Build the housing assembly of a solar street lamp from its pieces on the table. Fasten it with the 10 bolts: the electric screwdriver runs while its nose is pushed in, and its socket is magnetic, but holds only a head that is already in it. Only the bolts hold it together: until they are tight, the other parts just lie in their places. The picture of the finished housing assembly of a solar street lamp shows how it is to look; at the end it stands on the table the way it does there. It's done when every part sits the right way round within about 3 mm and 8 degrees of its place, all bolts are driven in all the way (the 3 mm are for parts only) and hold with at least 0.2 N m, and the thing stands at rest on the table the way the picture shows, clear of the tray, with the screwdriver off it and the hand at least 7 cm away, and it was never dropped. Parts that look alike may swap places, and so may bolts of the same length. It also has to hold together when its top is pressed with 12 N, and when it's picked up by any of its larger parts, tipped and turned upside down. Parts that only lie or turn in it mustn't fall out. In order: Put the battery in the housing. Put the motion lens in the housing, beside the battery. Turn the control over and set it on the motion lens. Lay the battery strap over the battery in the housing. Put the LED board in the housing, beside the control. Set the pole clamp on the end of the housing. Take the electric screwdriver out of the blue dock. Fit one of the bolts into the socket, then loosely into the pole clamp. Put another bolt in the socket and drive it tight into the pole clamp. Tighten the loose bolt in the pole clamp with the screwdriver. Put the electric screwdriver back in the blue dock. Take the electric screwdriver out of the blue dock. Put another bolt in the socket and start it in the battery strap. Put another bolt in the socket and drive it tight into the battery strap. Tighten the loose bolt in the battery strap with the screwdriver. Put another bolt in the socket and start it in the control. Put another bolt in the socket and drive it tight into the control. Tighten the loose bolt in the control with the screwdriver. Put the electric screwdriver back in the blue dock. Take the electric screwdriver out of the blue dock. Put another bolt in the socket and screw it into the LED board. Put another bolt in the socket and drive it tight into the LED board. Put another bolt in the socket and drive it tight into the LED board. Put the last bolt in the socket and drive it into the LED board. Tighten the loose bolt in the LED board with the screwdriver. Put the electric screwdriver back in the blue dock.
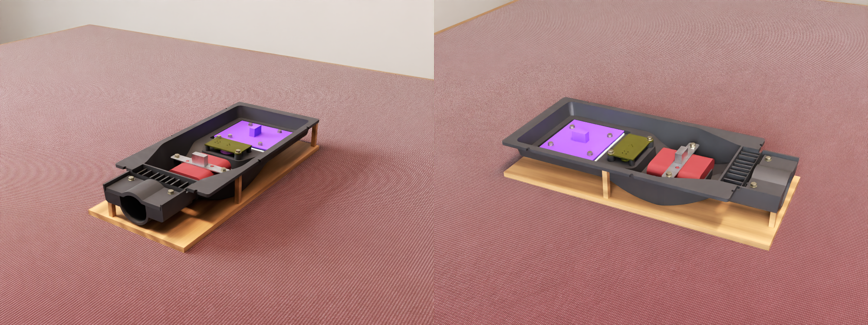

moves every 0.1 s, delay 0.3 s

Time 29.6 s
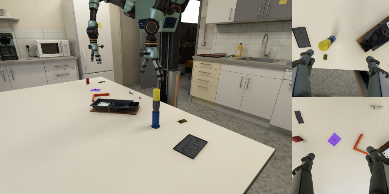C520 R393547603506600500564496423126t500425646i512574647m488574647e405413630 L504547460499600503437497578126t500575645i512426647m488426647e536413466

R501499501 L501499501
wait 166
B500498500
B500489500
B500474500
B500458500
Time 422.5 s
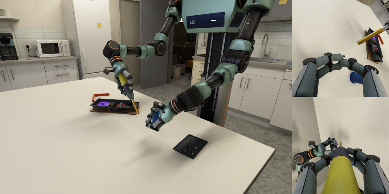C520 R478559432534578448450562560028t500477646i512522646m488522646e517513516 L498589414431563535501452588000t500504629i512496630m488498630e600523438

hold
hold
hold
L501498501
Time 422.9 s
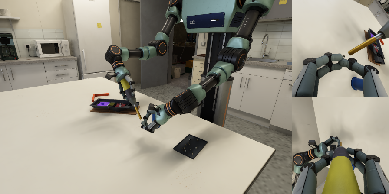C520 R481564429535578448450562560028t500477646i512522646m488522646e518513514 L494591415430562536503452588000t500504629i512496630m488498630e596521437

L501498501
hold
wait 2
Rt500524490
hold
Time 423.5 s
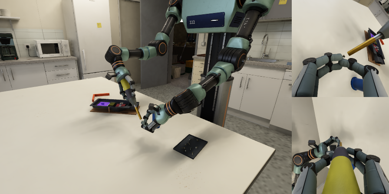C520 R481564429535578448450562560028t500477646i512522646m488522646e518513514 L494591415430562536503452588000t500504629i512496630m488498630e596521437

Ri500480493
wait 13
R502498500
R503500498
R504501496
R503501497
R502500498
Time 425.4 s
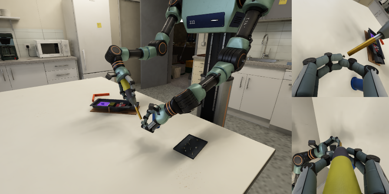C520 R481564429535578448450562560028t500477646i512522646m488522646e518513514 L494591415430562536503452588000t500504629i512496630m488498630e596521437

R502500500
hold
R502500501
R501499501500499501500
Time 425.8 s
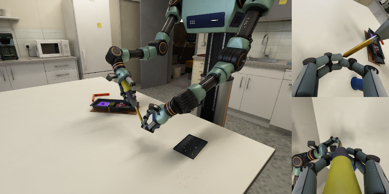C520 R482565427535578448450562560028t500477646i512522646m488522646e519513513 L494591415430562536503452588000t500504629i512496630m488498630e596521437

R501498501499497502500
R501498500497495503500
R501498500496494504500
R502497501496493505500
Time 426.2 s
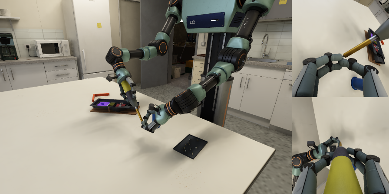C520 R482565427534578448449562560028t500477646i512523646m488522646e519513513 L494591415430562536503452588000t500504629i512496630m488497630e596521437

R503497502495492506500
R503498502495491507500
R502499502494489508500
R502499502493487509500
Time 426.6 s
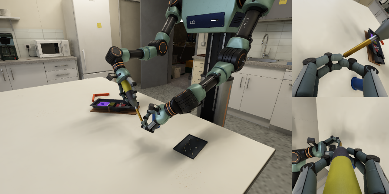C520 R482565427534578448441561553028t500477646i512523646m488522646e519513513 L494591415430562536503452588000t500504629i512496630m488497630e596521437

R501499503492486509500
R500499502492486510500
R501499501492487509500m500481493
R501498501493489508500
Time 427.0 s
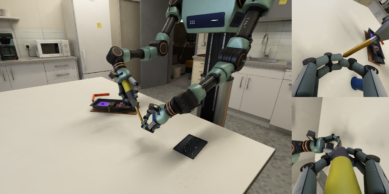C520 R483565427534577446426557535028t500477646i512523646m488522646e520513513 L494591415430562536503452588000t500504629i512496630m488497630e596521437

R501498501497495504500
R501497501502502499500
R501497500506510493500
R501497500509516489500
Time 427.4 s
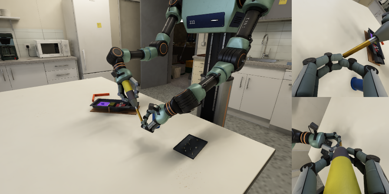C520 R483565428534576444416551517028t500477646i512523646m488522646e520514514 L494591415430562536503452588000t500504629i512496630m488497630e596521437

R500497500510519487500
R501498500511520486500
R500498500511520486500
R501498499512520486500 Li500504498
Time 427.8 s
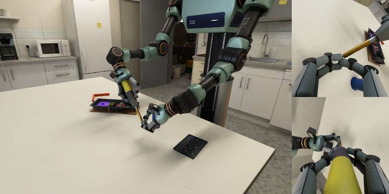C520 R483565427534577446425557534028t500477646i512523646m488522646e520514513 L494591415430562536503452588000t500504629i512496630m488497630e596521437

R500497499512520487500
R500497500511520487500 Lt500496497
R500498500511520486500
R500498500511520486500
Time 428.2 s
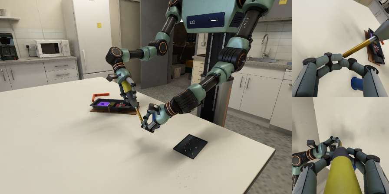C520 R482566427535578449451562561028t500477646i512523646m488522646e519513512 L494591415430562536503452588000t500504629i512496630m488497630e596521437

R501498500511519487500
R501498501510517489500
R501498501506511492500
R501498501502504497500
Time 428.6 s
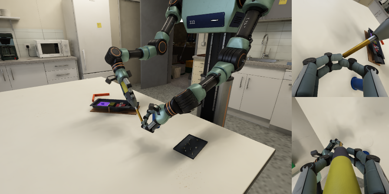C520 R482566427536579451479558579028t500477646i512523646m488522646e518512512 L494591415430562536503452588000t500504629i512496630m488497630e596521437

R501498501496493505500
R502498501491485511500
R502498501489480514500
R503498502488479515500
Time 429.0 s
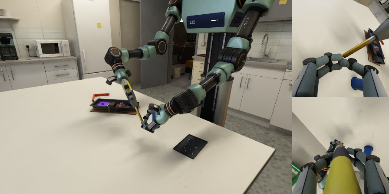C520 R481566427537580452498552585028t500477646i512523646m488522646e517511511 L494591415430562536503452588000t500504629i512496630m488497630e596521437

R503498502487478515500
R503499502489481513500
R501498501493488508500
R501498501
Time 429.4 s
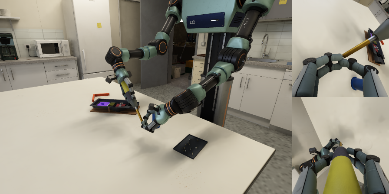C520 R482566427535579450465561571028t500477646i512523646m488522646e518512512 L494591415430562536503452588000t500504629i512496630m488497630e596521437

hold
hold
hold
hold
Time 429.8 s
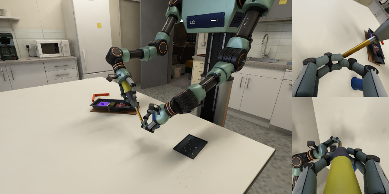C520 R482566427535578448449562560028t500477646i512523646m488522646e519513512 L494591415430562536503452588000t500504629i512496630m488497630e596521437

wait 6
L501499501
Lt500497498i500503498m500502499
Lt500502499i500498499m500497500
Lt500506500i500494500m500493500
Lt500507501i500493501m500493501
Lt500507501i500494501m500495501
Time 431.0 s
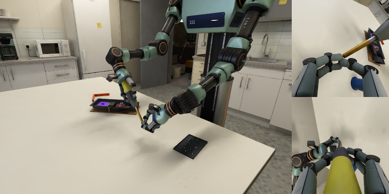C520 R482566427535578448449562560028t500477646i512523646m488522646e519513512 L494591415430562536503452588000t500504629i512496630m488497630e596521437

hold
Lt500501500i500499500
hold
Li500501500
